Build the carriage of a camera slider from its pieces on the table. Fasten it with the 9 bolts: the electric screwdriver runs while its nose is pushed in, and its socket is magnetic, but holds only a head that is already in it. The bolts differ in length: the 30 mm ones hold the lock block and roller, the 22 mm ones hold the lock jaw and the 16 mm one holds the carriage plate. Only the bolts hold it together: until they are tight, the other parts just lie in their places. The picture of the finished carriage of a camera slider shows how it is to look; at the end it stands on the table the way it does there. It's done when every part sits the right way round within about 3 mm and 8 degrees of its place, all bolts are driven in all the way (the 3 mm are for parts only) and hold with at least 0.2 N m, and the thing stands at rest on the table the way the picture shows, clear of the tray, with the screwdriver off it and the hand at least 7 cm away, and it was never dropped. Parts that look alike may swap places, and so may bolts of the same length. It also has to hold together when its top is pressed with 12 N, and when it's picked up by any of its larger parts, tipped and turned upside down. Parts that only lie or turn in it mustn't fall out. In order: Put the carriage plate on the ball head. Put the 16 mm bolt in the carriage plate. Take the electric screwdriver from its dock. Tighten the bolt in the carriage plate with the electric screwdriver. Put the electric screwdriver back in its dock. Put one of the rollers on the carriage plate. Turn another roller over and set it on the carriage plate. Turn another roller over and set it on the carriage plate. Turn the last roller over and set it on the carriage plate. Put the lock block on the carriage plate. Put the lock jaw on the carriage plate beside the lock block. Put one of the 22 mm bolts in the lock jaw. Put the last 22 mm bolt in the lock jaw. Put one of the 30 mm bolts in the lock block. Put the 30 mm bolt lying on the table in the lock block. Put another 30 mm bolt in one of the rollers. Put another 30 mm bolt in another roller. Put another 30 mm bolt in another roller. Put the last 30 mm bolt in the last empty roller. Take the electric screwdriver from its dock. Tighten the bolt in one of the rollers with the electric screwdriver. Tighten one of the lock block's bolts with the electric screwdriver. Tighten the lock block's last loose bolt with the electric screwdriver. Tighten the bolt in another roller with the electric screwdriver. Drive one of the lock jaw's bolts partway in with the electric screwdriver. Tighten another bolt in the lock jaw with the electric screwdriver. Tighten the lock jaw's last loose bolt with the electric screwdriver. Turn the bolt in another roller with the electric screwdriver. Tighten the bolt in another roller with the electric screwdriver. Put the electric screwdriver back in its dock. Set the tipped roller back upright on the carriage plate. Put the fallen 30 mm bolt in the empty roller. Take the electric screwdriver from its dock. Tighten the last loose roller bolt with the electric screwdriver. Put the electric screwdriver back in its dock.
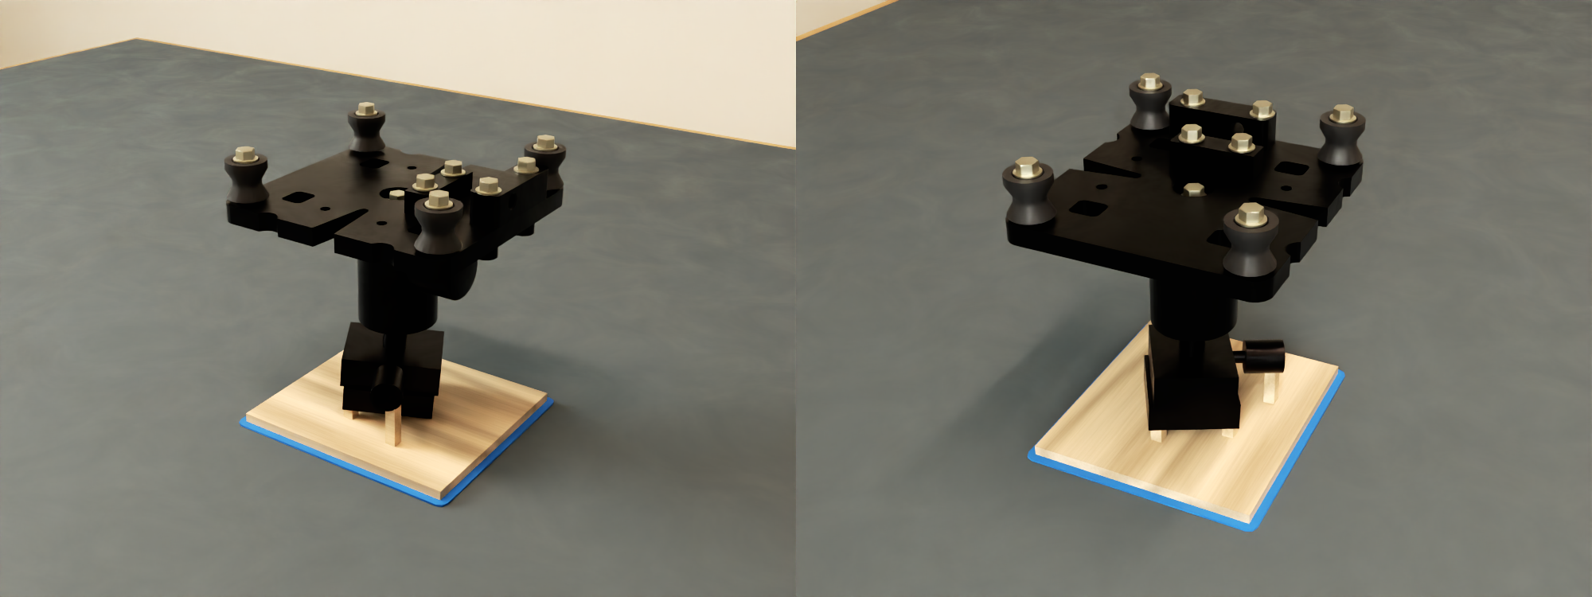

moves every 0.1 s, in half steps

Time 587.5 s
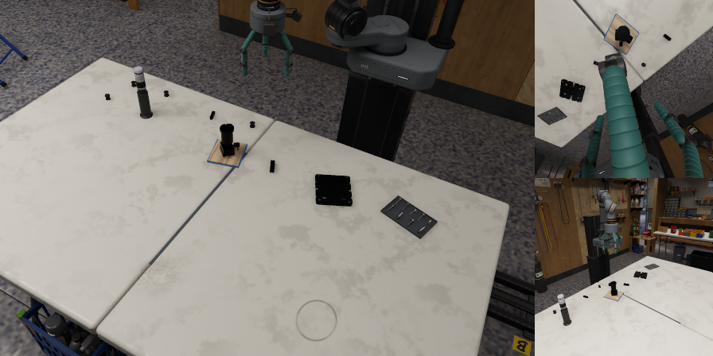C545 R503690562500600500411500546128e550596591

hold
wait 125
B500497500
B500486500
B500470500
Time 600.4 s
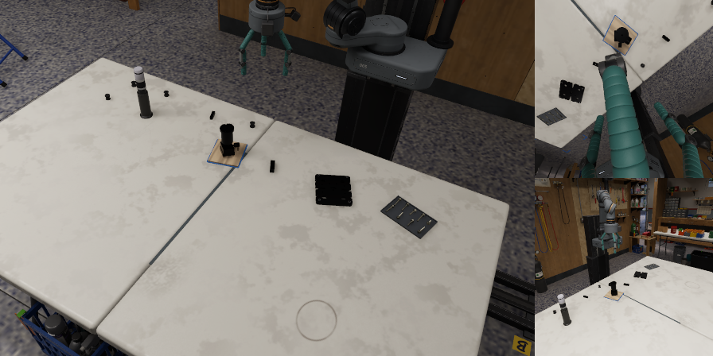C545 R500690563499600500411499546128e548596592

B500455500
B499447500
B499447500
B500454500
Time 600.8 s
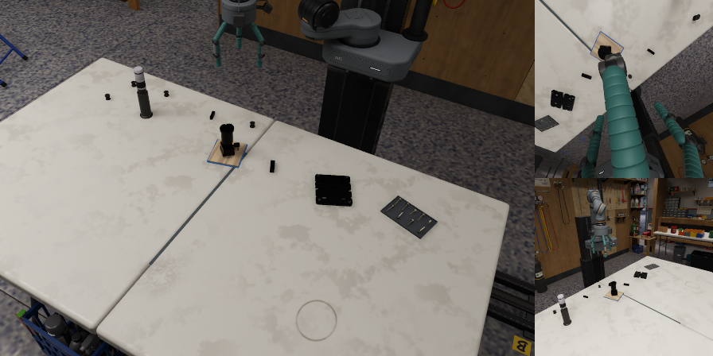C545 R480690574500600500411500546128e530596601

B500466500
B500482500
hold
hold
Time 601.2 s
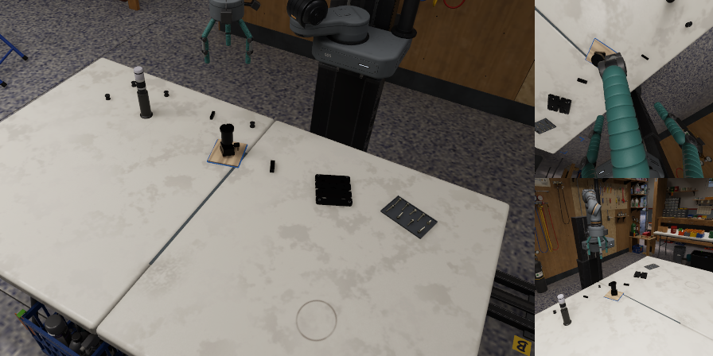C545 R473690577500600500411500546128e521596606

hold
hold
hold
hold
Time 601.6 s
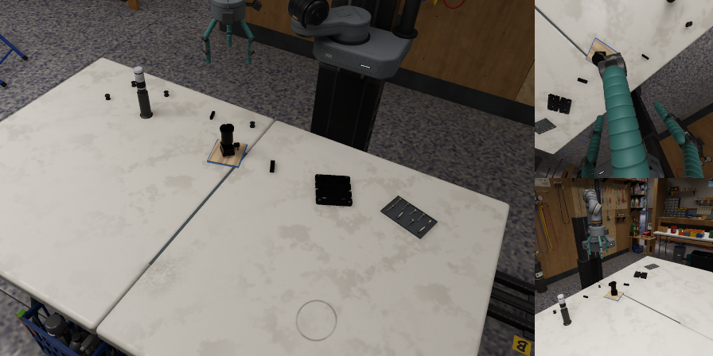C545 R474690577500600500411500546128e521596606

hold
hold
hold
hold
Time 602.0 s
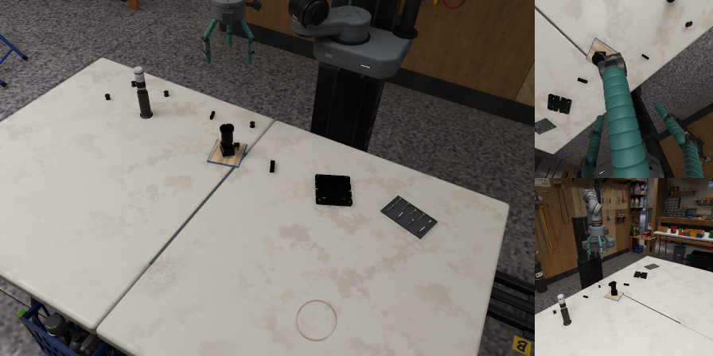C545 R474690577500600500411500546128e521596606

hold
R500504500
R500514500e500514500
R500528500e502530501
R500540500e502544501
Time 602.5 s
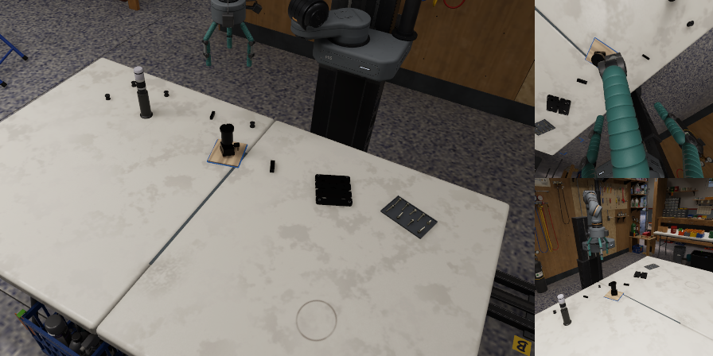C545 R474693577500600500411500546128e521599606

R500550500e502552501
R500558500e500560500
R500564500e502568501
R500566500e504576500
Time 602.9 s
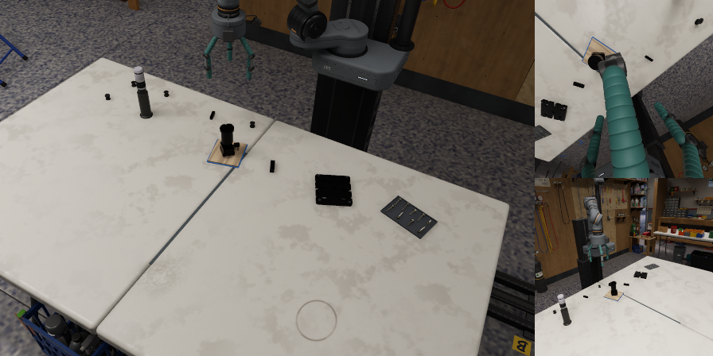C545 R474706577500600500411500546128e520609605

R500562500e508582503
R500556500e510584504
R500548500e514580504
R500536500e514572504
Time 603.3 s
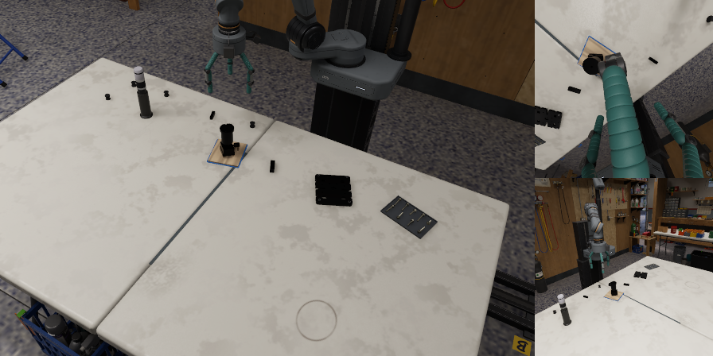C545 R474719577499600500411499546128e520620605

R500520500e514558504
Re512538503
R500502500
hold
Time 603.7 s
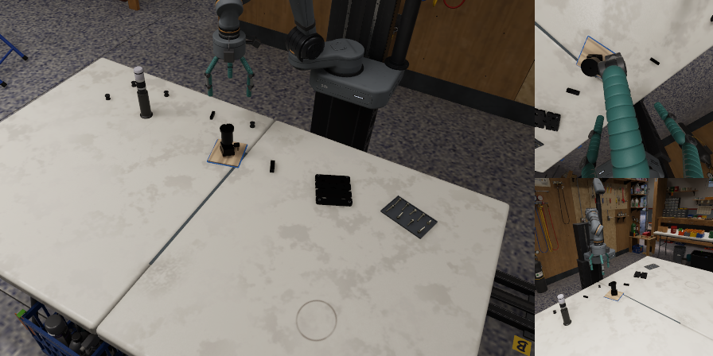C545 R474721577499600500411500546128e522627606

hold
hold
hold
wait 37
R500500500500500500492
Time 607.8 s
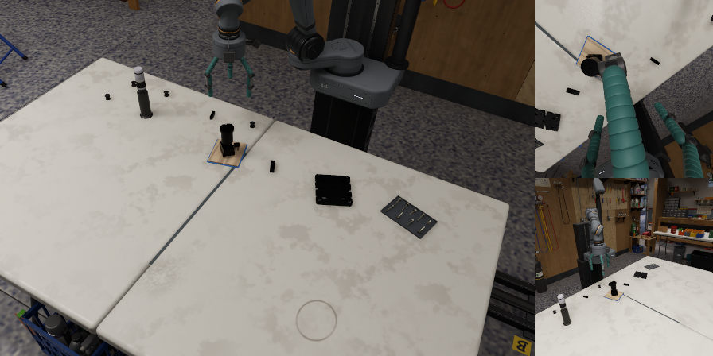C545 R474721577500600500411500546128e521627606

R511500493
R527502479500500500479
R546506465
R562508454503500499480
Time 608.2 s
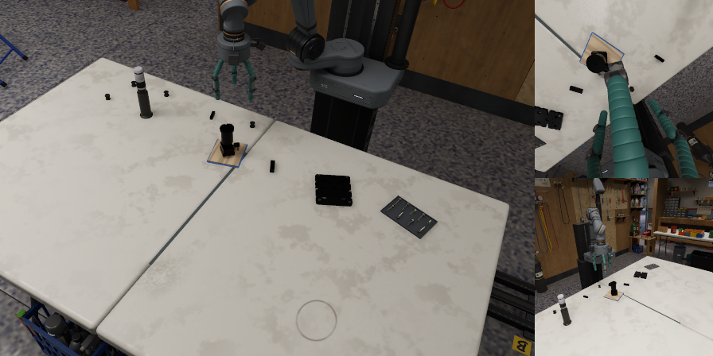C545 R479722573500600500411500546107e524626604

R570510445
R574512438500500500476
R577512437500500500500
R580510437501500498480
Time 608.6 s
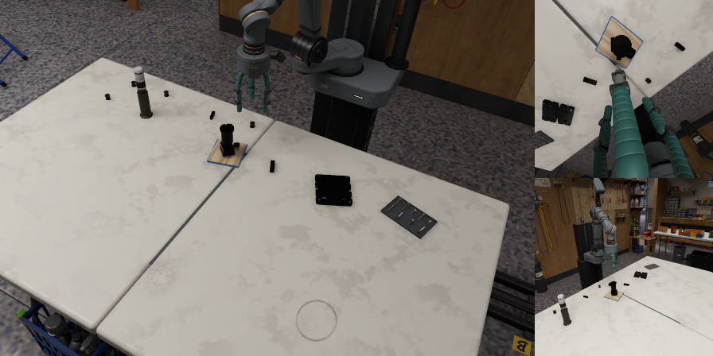C545 R495724560499600501411499546077e532626599

R578512436
R575516436501500498482
R577518437
R579520434500498500486
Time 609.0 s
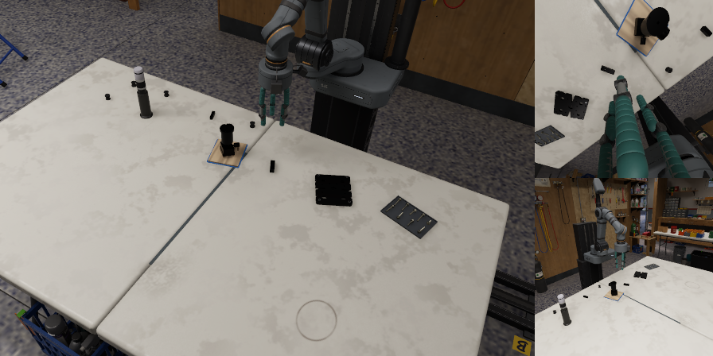C545 R512727546500600502411499547053e538626590

R581522435
R578526436501500498490
R574530438
R572534439500500500494
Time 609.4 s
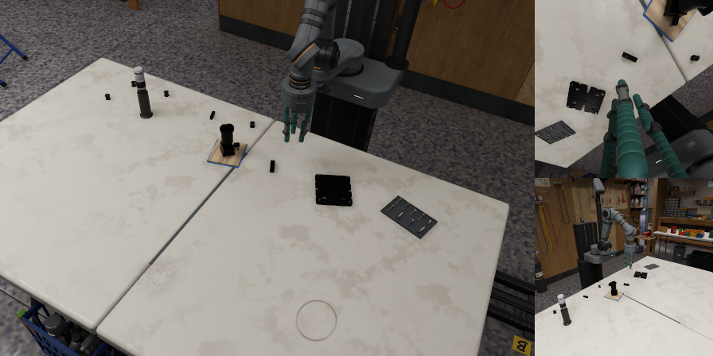C545 R529733532500600504411498546038e543627577

R572536441
R570536445
R570538445499500497497
R571540443501500498493
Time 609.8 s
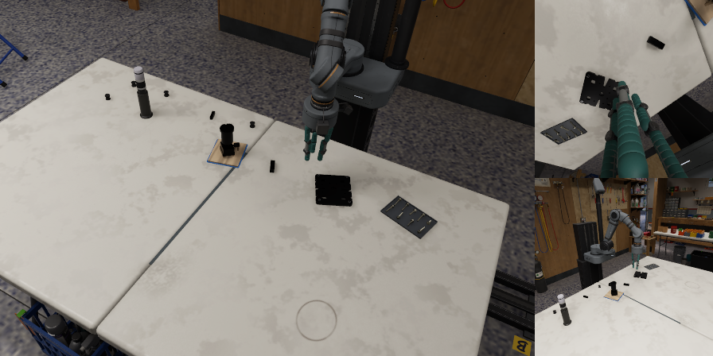C545 R544741520500600504411498546029e550631563

R572542441
R571544440
R568542441498500499497
R567540443498500499494
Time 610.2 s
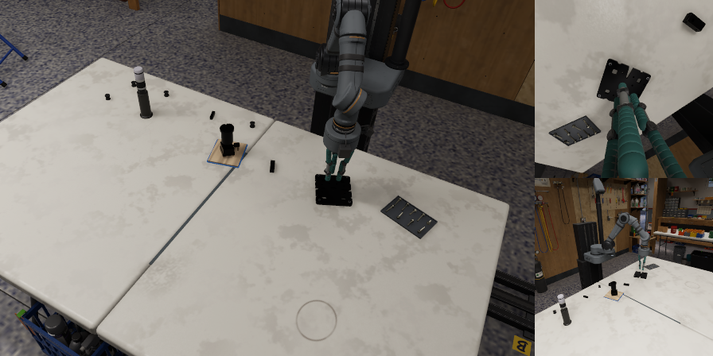C545 R560751507500600506411497546022e559638548

R564538448
R557536455
R538534470498500499500
R518532486
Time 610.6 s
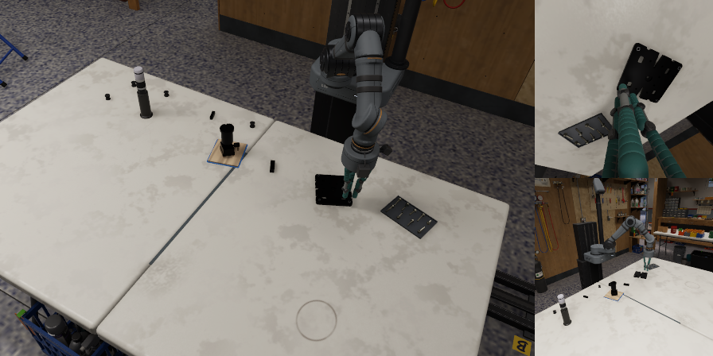C545 R572759498500600506411497546019e567645537

R505522496
R500510500
hold
hold
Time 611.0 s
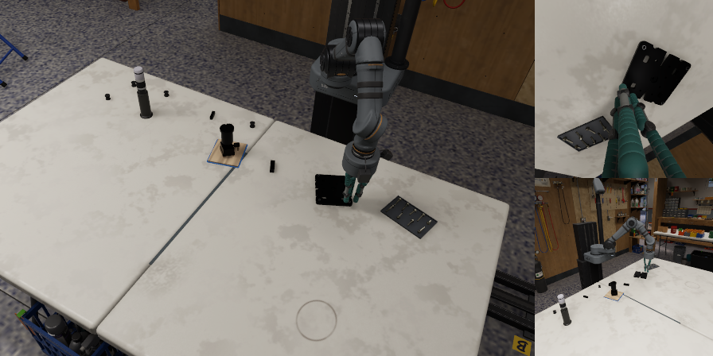C545 R572762498501600505411498546019e567647536

hold
hold
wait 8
R500504500
R500508500500498500500
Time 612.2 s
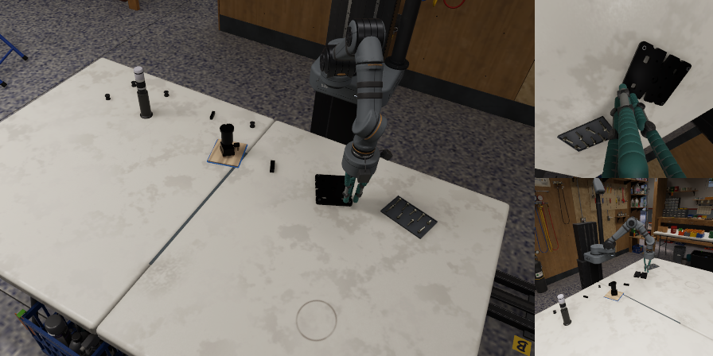C545 R572762498501600505411498546019e567647536

R501512503
R501512503
R499512502
R500510500
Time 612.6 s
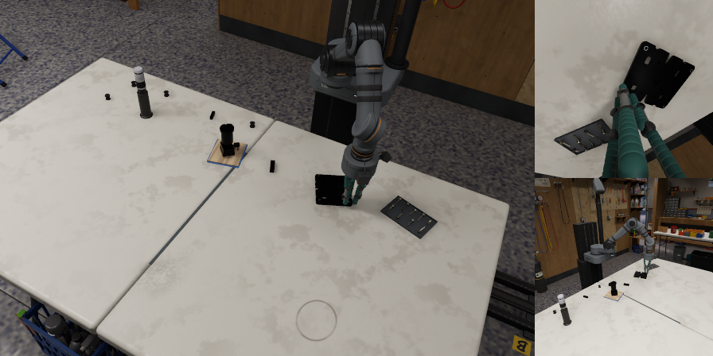C545 R572765498501600505411498545019e567648535

R500510500
R500512500
R500512500
R500510500
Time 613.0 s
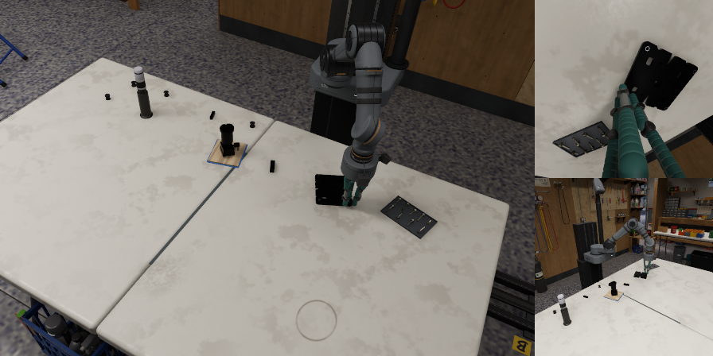C545 R572766498500600505411498546019e568649534

R500500500
hold
hold
hold
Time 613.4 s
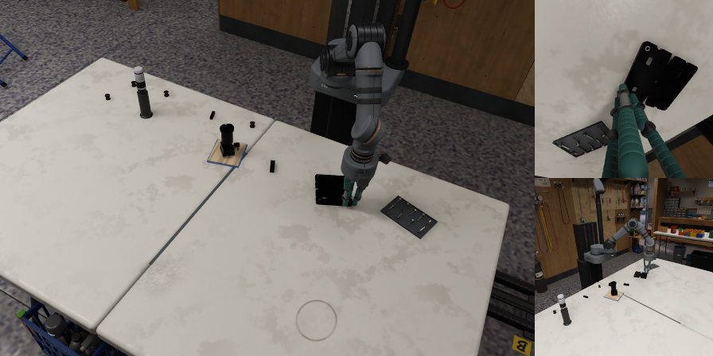C545 R572766498500600505411498545019e568649534

hold
hold
R500500500500500500481
hold
R502502501
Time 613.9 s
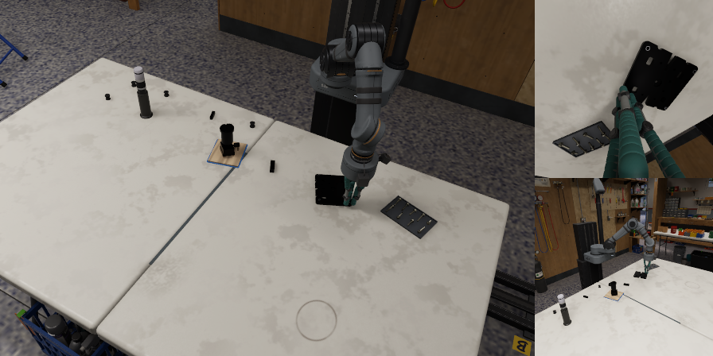C545 R572766498500600505411498546011e568649534

hold
hold
hold
hold
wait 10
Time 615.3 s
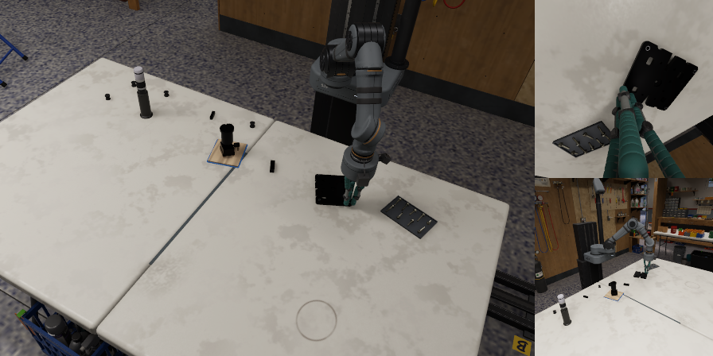C545 R572766498500600505411498545010e568649534

R511502502500494500500
R522502502500486500500
R534502502500480500500
R541502502500476500500
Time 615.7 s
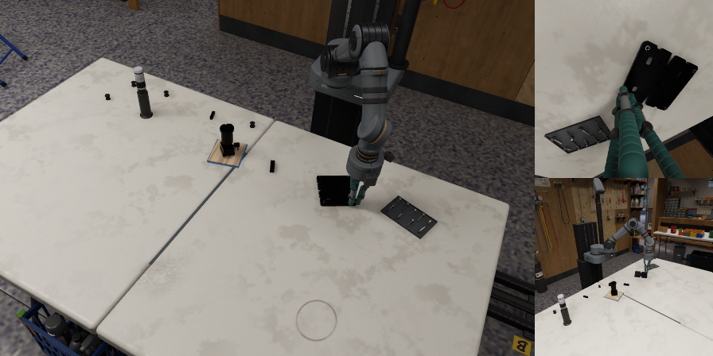C545 R577766498500600505406498535010e570649534

R543504506500472500500
R543504511500470500500
R544504516500468500500
R542504519501468498500
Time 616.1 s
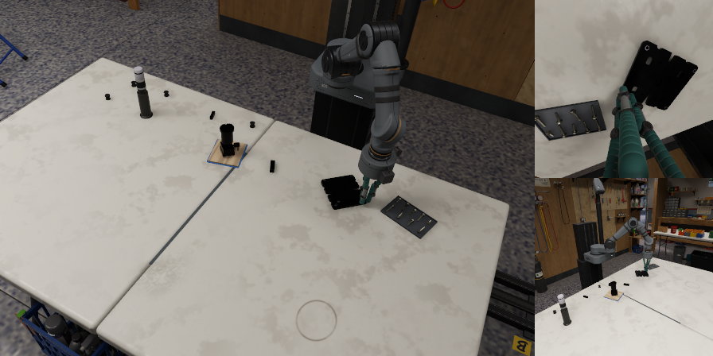C545 R585766501498600504401497513010e577648535

R539504524501468498500
R535504527501470498500
R533504530502470501500
R532502532502470501500
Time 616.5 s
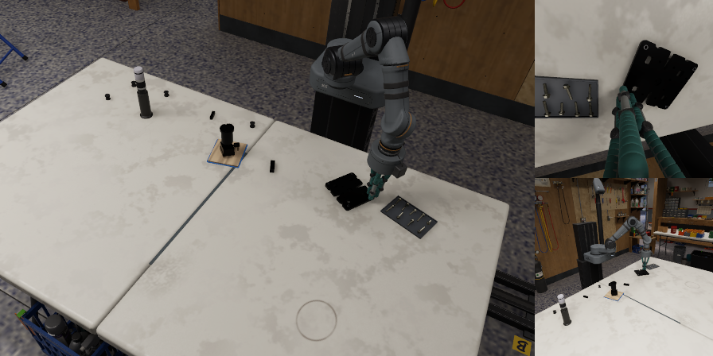C545 R592766506497600504400497491010e582647538

R533502535501468498500
R530502535501468498500
R525502535503470499500
R523502535502470501500
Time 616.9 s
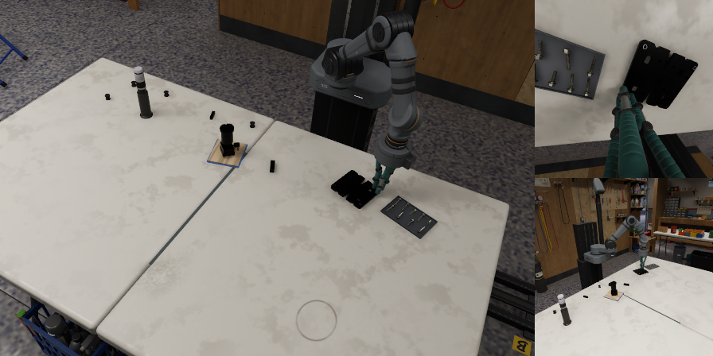C545 R598766514496600503405497468010e586644542

R519502538502470501500
R518502542503470499500
R521502542503470499500
R523502543502470501500
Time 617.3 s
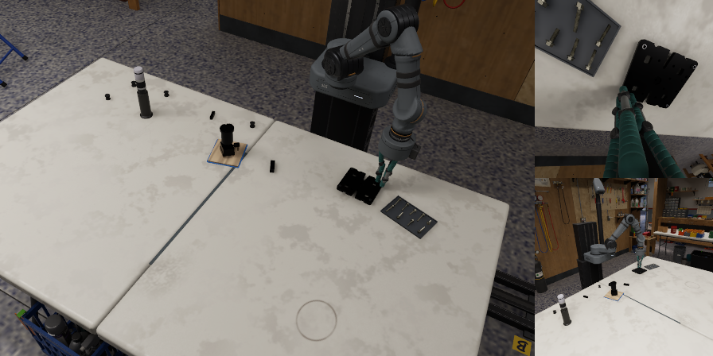C545 R602766522495600502415497447010e589642546

R523504543502470501500
R523504543501470498500
R526504542503474499500
R529506540502478501500
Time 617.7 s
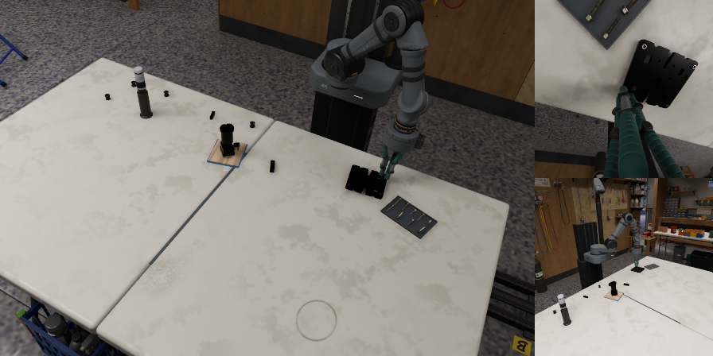C545 R607766530495600501428497431010e594640551

R536504537502482501500
R540504534503488499500
R545504526
R552502519501500498500
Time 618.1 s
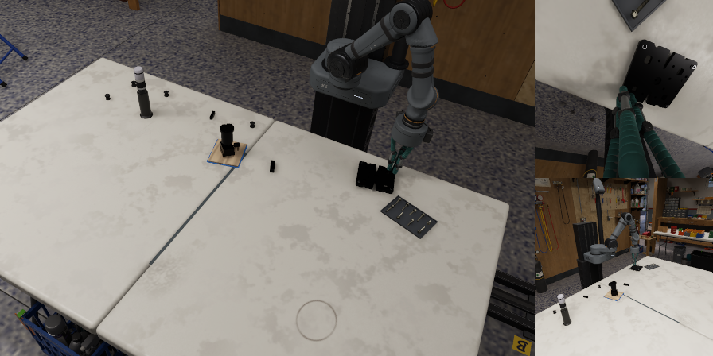C545 R616766537494600501433497426010e600640555

R555502511501506498500
R555502506500510500500
R552502500500514500500
R553502495499516497500
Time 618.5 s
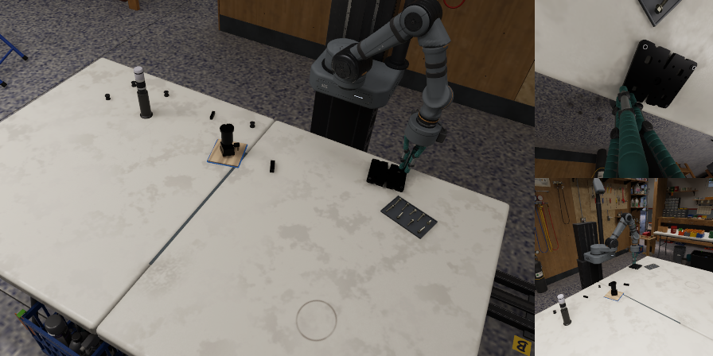C545 R627766538494600502427497432010e608641556

R553502491499516497500
R554502489499516497500
R552502488498516499500
R550502489498516499500
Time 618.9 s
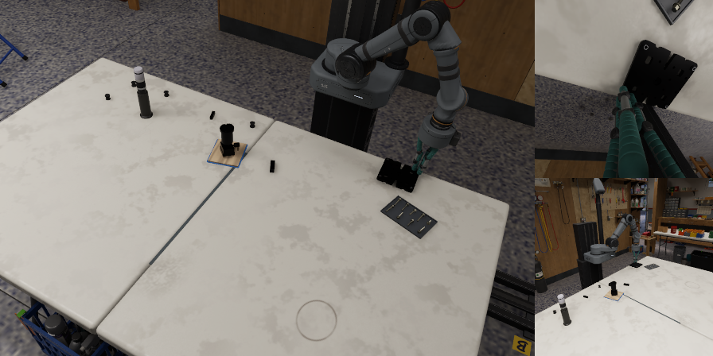C545 R637766537494600503420497441010e614644555

R542502489498514499500
R535502489498510499500
R520500494
R509500496499502497500
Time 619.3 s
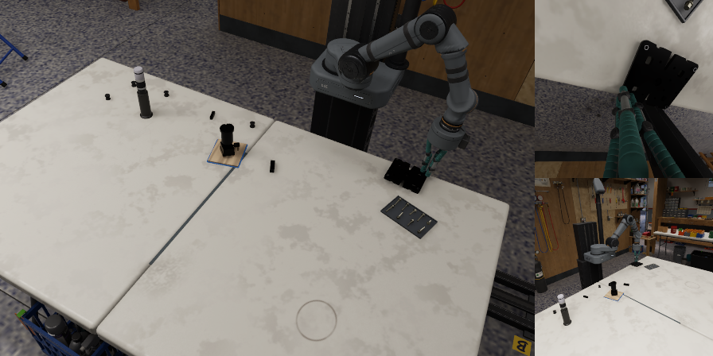C545 R643767535494600503416497446010e619646555

hold
R500500500
hold
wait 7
R502500501
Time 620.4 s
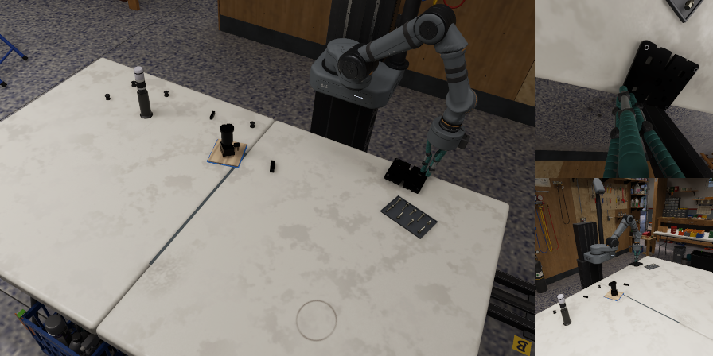C545 R643767535495600503416497446010e618646555

R508500505500498500500
R517500511500496500500
R523500512500496500500
R523500512
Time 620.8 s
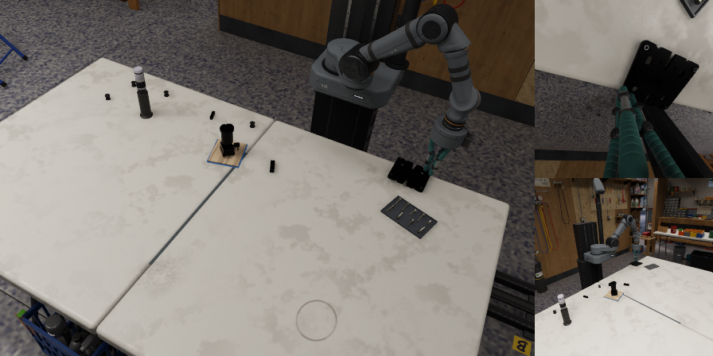C545 R647767537495600503417497444010e620646556

R523500512500496500500
R522500514
R522500514500496500500
R518500513
